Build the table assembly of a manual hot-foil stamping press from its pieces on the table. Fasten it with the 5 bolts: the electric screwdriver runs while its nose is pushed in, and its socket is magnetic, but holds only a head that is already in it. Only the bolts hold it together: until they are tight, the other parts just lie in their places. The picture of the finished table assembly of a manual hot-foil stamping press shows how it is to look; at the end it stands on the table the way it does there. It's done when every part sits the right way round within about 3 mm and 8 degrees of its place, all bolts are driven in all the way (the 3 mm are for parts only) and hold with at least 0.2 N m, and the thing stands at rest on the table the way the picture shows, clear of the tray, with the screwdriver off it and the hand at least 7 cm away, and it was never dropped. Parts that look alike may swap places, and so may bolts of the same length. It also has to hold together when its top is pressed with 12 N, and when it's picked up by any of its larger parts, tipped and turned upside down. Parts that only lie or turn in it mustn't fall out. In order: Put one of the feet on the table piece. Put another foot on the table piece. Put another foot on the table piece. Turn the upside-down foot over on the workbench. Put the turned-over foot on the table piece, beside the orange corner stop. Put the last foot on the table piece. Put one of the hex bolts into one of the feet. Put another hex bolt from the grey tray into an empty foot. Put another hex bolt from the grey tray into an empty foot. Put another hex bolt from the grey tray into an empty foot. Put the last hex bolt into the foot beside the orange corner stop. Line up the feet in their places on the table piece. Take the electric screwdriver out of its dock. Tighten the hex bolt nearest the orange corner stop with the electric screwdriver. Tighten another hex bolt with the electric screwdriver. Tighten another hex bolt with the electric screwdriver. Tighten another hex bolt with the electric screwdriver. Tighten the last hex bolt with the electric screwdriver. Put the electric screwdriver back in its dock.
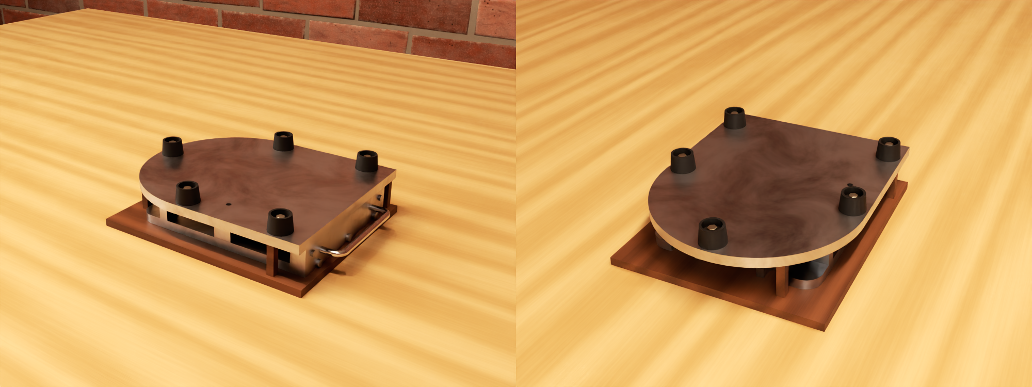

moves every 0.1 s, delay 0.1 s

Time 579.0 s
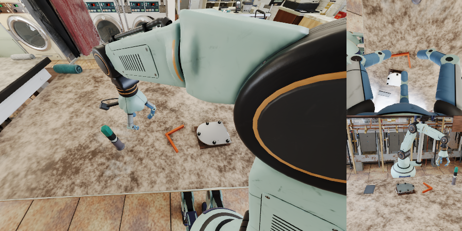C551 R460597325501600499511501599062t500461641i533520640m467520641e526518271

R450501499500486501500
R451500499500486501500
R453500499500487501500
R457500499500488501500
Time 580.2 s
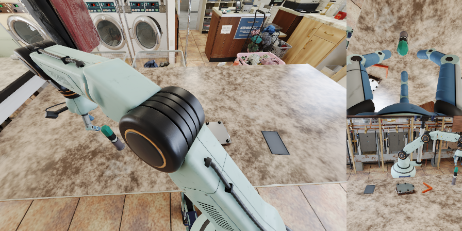C551 R424597324501600499476501597062t500461641i533520640m467520641e497538278

hold
hold
hold
R500500500
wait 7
R500501500
R501505499499499501500
R501511498499500502500
R502520497499500502500
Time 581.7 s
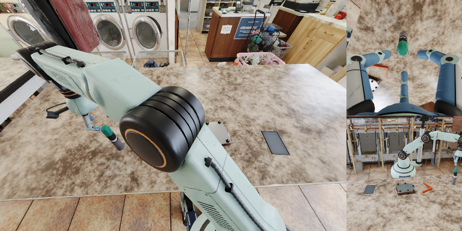C551 R424599324500600499476501597062t500461641i533520640m467520641e498538278

R502527497499500503500
R501529498
R500529499
R499531499
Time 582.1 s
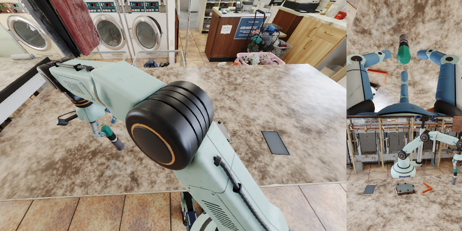C551 R424610323497600498476501597062t500461641i533520640m467520641e500537279

R499532499
R500529499
R500525499
R500519499
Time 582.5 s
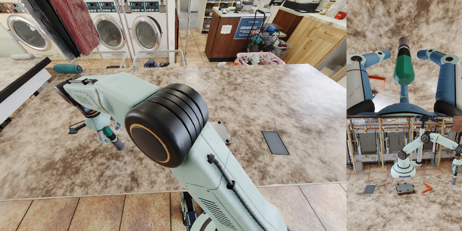C551 R424623323497600498476501597062t500461641i533520640m467520641e498539280

R500513499
R500507499
R500503499
hold
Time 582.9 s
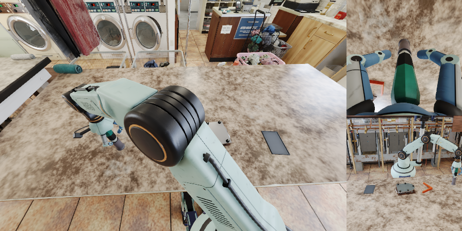C551 R424628322497600498476501597062t500461641i533520640m467520641e498540280

hold
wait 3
R499501501
hold
hold
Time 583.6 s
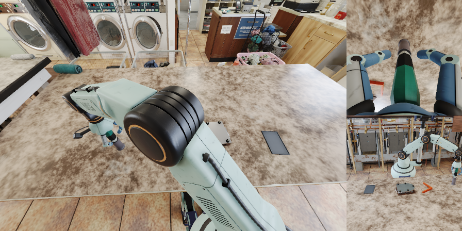C551 R424628322497600498476501597062t500461641i533520640m467520641e497540281

R500502500
hold
R500502501
R500502500
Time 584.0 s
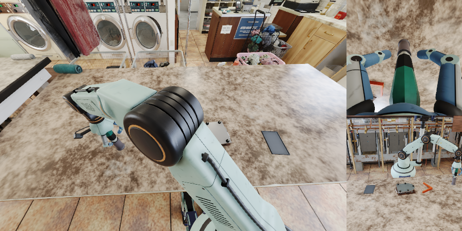C551 R424629322497600498476501597062t500461641i533520640m467520641e497540281

hold
R499501500
R500502500
hold
